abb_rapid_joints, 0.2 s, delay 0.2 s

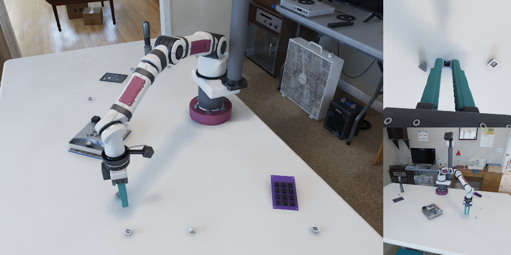R joints -39 67 49 -21 74 27, 426 350 35, 0 0 -100, 14 99 0, 16. Camera 478 984 721, -30 -75 -59, -93 38 0
MoveAbsJ [-39.4,67.4,49.5,-20.7,74.3,26.7], vmax, fine, tool0;
g_MoveTo 16.3;

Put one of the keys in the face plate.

MoveAbsJ [-33.8,55.4,66.1,-21.1,69.5,30.6], vmax, fine, tool0;
g_MoveTo 9.5;
